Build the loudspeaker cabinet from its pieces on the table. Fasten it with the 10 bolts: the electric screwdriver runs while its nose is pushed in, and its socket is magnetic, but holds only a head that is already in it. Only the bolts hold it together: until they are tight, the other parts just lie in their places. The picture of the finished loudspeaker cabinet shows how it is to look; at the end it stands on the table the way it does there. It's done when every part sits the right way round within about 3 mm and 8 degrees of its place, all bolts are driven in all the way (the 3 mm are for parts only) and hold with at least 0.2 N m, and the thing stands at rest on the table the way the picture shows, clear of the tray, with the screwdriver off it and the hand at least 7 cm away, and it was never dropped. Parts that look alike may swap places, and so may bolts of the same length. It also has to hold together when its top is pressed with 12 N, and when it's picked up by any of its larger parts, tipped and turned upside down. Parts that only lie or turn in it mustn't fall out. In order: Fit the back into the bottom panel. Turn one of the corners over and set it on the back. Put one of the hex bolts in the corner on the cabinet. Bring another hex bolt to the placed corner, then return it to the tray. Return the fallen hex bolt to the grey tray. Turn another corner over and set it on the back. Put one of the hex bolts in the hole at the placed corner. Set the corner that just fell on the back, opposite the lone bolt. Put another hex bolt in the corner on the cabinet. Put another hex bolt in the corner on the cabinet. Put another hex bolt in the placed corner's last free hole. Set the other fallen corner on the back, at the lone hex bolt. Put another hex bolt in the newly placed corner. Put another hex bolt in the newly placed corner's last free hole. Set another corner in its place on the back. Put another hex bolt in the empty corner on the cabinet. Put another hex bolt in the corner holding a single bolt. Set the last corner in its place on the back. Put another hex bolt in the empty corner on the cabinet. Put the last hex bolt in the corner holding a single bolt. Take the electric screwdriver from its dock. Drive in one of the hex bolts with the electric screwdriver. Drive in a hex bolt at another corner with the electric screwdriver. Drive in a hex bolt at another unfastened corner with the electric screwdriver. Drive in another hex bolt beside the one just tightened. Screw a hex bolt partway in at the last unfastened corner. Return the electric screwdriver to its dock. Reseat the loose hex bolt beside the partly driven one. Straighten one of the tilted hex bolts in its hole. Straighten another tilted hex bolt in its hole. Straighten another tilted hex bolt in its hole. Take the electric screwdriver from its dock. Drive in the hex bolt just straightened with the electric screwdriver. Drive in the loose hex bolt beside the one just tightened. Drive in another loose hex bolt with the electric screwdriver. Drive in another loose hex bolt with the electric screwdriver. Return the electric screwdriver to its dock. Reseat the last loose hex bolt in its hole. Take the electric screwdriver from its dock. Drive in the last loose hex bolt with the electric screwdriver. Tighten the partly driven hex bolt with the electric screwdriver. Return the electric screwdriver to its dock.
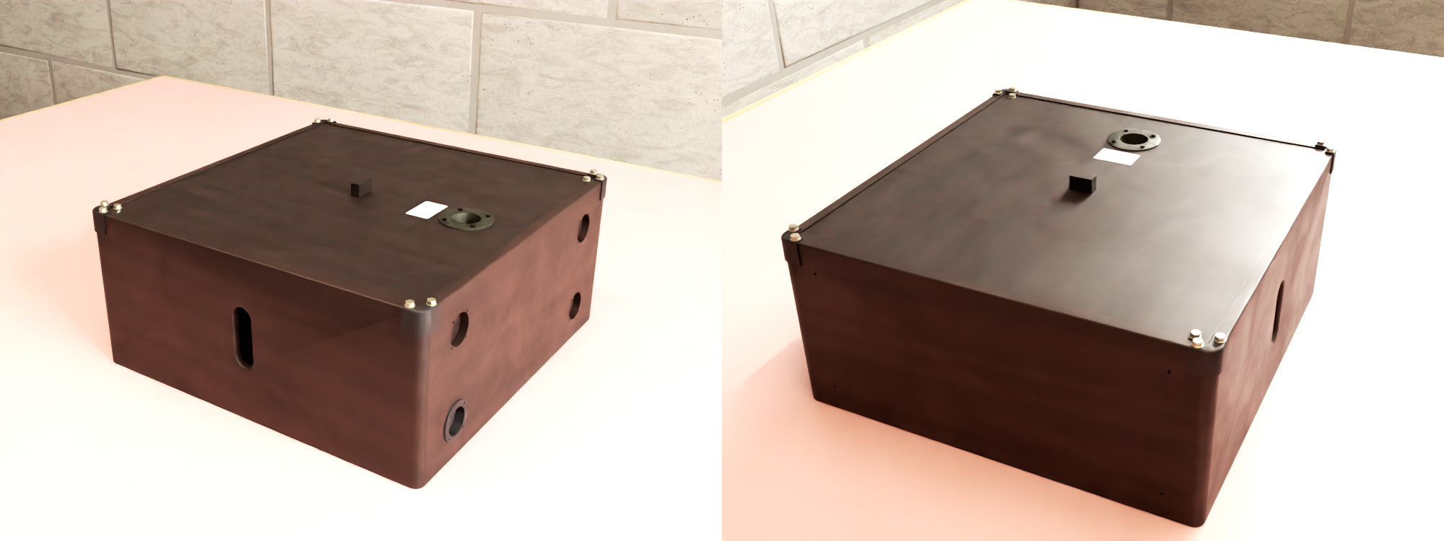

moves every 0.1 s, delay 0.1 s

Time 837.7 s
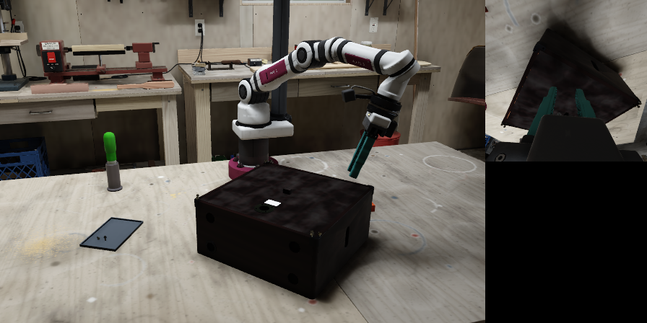C520 R556591479467594500482493402031

R450497478494525497500
R448498479494525497500
R449498481495525497500
R449498484495524498500
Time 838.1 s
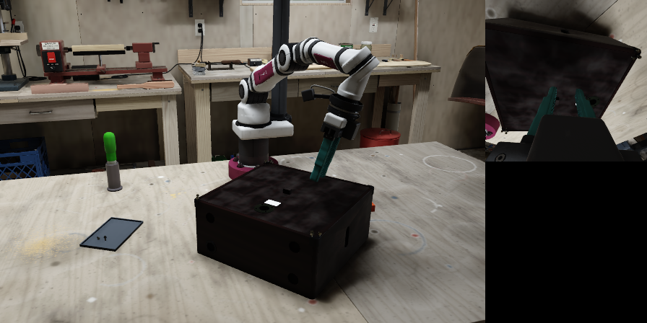C520 R535589468473596504446488417031

R449498487495524498500
R448500491495525498500
R447502494495525499500
R446503495495524499500
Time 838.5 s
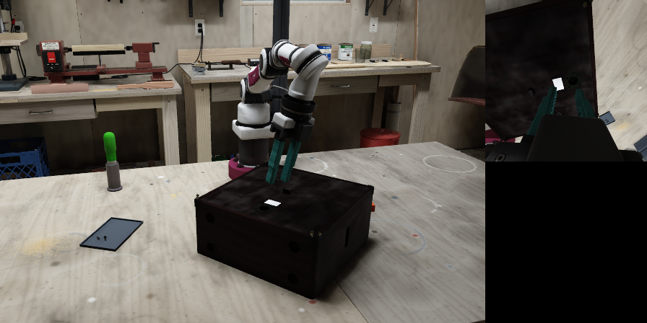C520 R512588463479598506419486443031

R446503496495524498500
R446503497495524498500
R446503499495524499500
R447506502496524499500
